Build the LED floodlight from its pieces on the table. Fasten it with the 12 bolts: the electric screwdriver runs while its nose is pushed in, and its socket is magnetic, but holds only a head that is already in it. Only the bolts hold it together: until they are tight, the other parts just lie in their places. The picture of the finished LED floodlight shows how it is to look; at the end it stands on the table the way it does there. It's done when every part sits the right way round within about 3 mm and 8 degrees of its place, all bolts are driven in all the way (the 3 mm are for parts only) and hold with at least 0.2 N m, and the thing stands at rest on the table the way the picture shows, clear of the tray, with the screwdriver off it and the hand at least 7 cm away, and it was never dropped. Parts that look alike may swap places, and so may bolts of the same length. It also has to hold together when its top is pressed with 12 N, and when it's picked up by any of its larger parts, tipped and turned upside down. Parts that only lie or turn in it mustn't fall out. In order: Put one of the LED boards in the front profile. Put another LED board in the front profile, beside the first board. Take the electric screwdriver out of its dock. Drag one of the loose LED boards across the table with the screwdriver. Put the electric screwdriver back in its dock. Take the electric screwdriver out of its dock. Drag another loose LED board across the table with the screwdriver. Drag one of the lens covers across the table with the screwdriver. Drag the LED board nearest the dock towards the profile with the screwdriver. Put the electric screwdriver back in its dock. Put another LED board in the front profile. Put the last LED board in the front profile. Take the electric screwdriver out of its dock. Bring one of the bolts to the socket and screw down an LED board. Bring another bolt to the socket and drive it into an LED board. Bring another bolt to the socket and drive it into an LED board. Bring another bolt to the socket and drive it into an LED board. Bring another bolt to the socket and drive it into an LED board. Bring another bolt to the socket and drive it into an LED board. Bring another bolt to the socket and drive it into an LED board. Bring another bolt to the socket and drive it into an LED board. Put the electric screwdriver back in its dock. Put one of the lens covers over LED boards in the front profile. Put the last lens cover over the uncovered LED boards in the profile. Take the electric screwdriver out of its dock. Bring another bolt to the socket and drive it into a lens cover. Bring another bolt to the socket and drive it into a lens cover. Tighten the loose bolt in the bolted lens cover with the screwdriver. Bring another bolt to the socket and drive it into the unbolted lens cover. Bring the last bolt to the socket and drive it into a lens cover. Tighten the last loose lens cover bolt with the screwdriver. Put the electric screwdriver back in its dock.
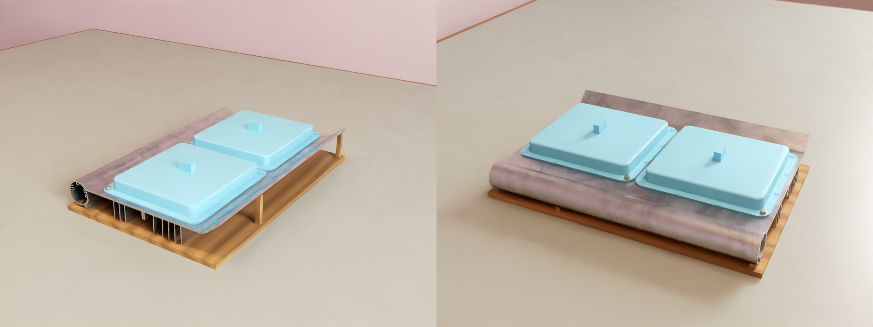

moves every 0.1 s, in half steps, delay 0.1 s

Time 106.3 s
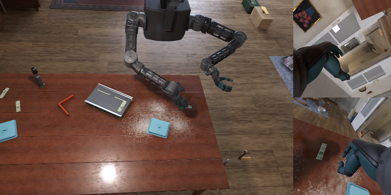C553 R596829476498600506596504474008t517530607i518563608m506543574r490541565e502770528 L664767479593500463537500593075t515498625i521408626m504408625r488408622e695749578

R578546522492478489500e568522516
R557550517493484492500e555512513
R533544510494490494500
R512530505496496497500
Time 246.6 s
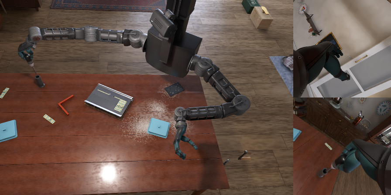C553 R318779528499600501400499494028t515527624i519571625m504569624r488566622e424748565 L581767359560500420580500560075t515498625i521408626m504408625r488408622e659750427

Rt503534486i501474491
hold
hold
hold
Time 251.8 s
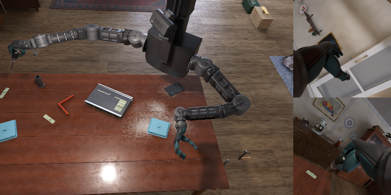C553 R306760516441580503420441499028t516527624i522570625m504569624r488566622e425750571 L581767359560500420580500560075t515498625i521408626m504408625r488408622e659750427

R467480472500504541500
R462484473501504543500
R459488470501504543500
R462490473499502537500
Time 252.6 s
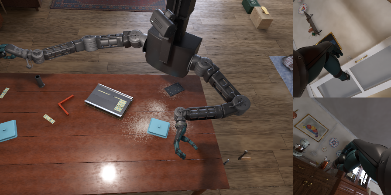C553 R293755507412547505453412502028t516527624i522570625m504569624r488566622e425757551 L581767359560500420580500560075t515498625i521408626m504408625r488408622e659750427

hold
hold
hold
R500496500501500502500
R500496504
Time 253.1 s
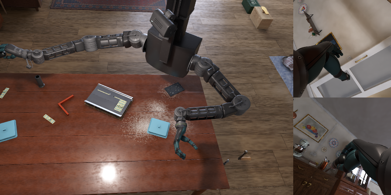C553 R293755507412547505453411502028t516527624i522570625m504569624r488566622e425757551 L581767359560500420580500560075t515498625i521408626m504408625r488408622e659750427

R499498510 B500500502
R497500520500502500500 B501500505
R497500529500504500500m501491497 B501500507
R496496539 B501501509
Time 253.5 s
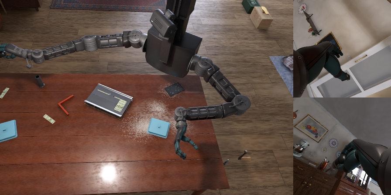C553 R293755507412546505454411502028t516527624i522570625m504569624r488566622e424757551 L582767359560500420580500560075t515498625i521408626m504408625r488408622e660750427

R496496548499506503500 B501501512
R496500555500506500500 B501501514
R494498560500506500500 B502501515
R495498571500508500500e501484547 B502501517
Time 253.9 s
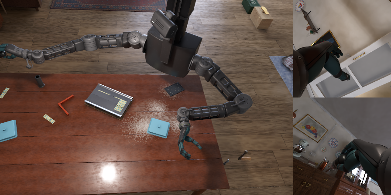C553 R293755507412546506454411502028t516527624i522570625m504569624r488566622e424757552 L588767359563500422578500563075t515498625i521408626m504408625r488408622e663750430

R494496576501508502500 B502501519
R494498581501508502500 B502501521
R494500585500508500500 B502501521
R494498590500510500500 B502501522
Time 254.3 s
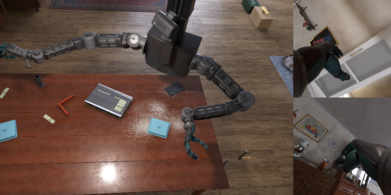C553 R293755507411546506454411502028t516527624i522570625m504569624r488566622e423753554 L599767360568500426574500568075t515498625i521408626m504408625r488408622e671750436

R493496592500510500500 B503501523
R493498592500510500500 B503501524
R492498595500510500500 B503501524
R495498596500510500500 B502501524
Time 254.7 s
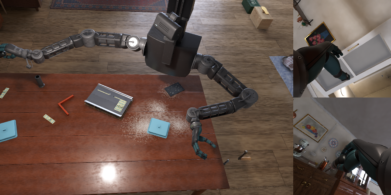C553 R292755507412546506454411502028t516527624i522570625m504569624r488566622e422746554 L611767361573500431569500573075t515498625i521408626m504408625r488408622e677750443

R494496594500508500500 B502501523
R495498591500508500500e509468538 B503501523
R493498588501510502500 Le500504500 B503501522
R494496581500510500500t504534486i498474491e509472529 B503501521
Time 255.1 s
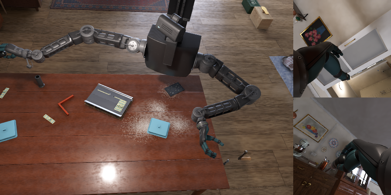C553 R293755508412546506454411502028t516527624i522570625m504569624r488566622e422740553 L621767364577500436564500577075t515498625i521408626m504408625r488408622e681751448

R494492581498508501500 B502501520
R494502574500508500500 B502501519
R496500568503508501500 B502500517
R496498559500506500500 B502500515
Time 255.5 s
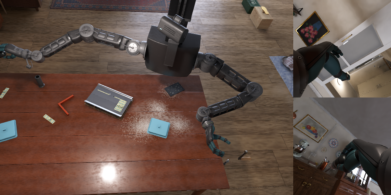C553 R293755507412546506454411502028t516527624i521570625m504569624r488566622e423733548 L632767367581500441559500581075t515498625i521408626m504408625r488408622e687750455

R495496550500506500500 B501501513
R498498542 B501501511
R499500532500504500500 B501500508
R497496524 B501500506
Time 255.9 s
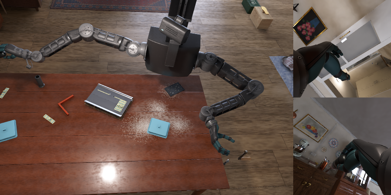C553 R293755507412546506454411502028t516527624i521570625m504569624r488566622e423730545 L638767369583500444556500583075t515498625i521408626m504408625r488408622e690750459

R497496515 B500500504
R499498507
hold
hold
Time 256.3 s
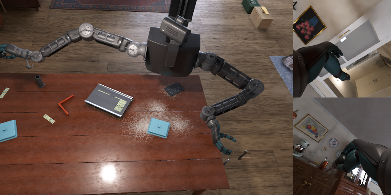C553 R293755507412547506453412502028t516527624i521570625m504569624r488566622e424730545 L640767369584500445555500584075t515498625i521408626m504408625r488408622e690750460

hold
hold
hold
hold
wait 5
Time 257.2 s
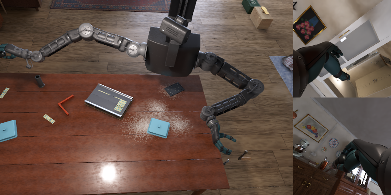C553 R293755507412547506453411502028t516527624i521570625m504569624r488566622e424730545 L640767369584500445555500584075t515498625i521408626m504408625r488408622e690750460

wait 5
Ri499474490
hold
Rt503534486
hold
Ri501475491m501492497
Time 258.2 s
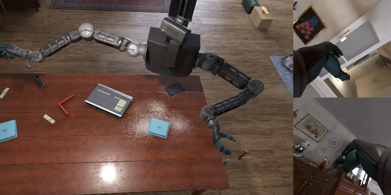C553 R293755507412547506453411502028t516527624i519570625m504569624r488566622e424730545 L640767369584500445555500584075t515498625i521408626m504408625r488408622e690750460

hold
hold
Ri498474490
hold
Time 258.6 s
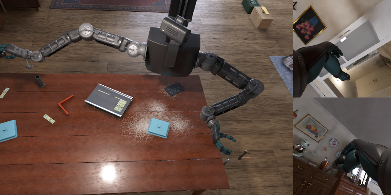C553 R293755507412547506453411502028t515527624i522569625m504569624r488566622e424730545 L640767369584500445555500584075t515498625i521408626m504408625r488408622e690750460

hold
Ri501475491
hold
hold
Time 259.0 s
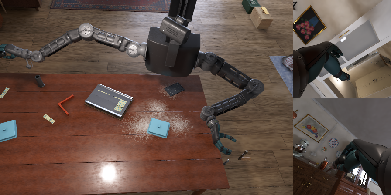C553 R293755507412547506453411502028t515527624i520570625m504569624r488566622e424730545 L640767369584500445555500584075t515498625i521408626m504408625r488408622e690750460

Ri498474490
hold
hold
Ri500475491
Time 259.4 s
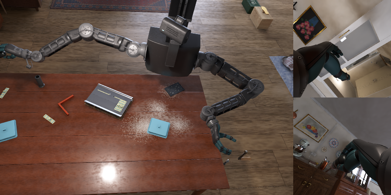C553 R293755507412547506453411502028t515527624i520570625m504569624r488566622e424730545 L640767369584500445555500584075t515498625i521408626m504408625r488408622e690750460

hold
hold
Rt505534486i498474490
hold
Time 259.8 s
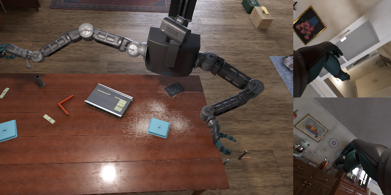C553 R293755507412547506453411502028t515527624i522569625m505569624r488566622e424730545 L640767369584500445555500584075t515498625i521408626m504408625r488408622e690750460

hold
Ri500475491
hold
hold
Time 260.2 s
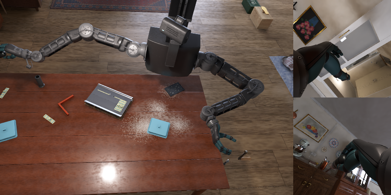C553 R293755507412547506453411502028t516527624i521570625m504569624r488566622e424730545 L640767369584500445555500584075t515498625i521408626m504408625r488408622e690750460

Ri498474490
hold
hold
hold
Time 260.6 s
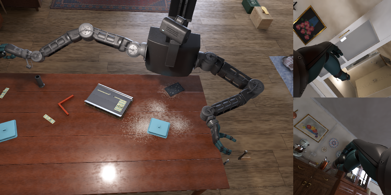C553 R293755507412547506453411502028t516527624i520570625m504569624r488566622e424730545 L640767369584500445555500584075t515498625i521408626m504408625r488408622e690750460

Rt503534486i500475491
hold
hold
hold
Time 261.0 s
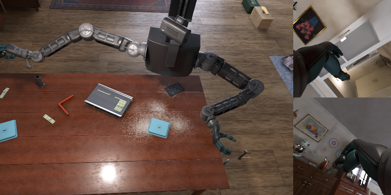C553 R293755507412547506453411502028t516527624i521570625m504569624r488566622e424730545 L640767369584500445555500584075t515498625i521408626m504408625r488408622e690750460

hold
Ri499474490
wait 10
R500502500 L500506500
R500512500e500514500 L500514500e500514500
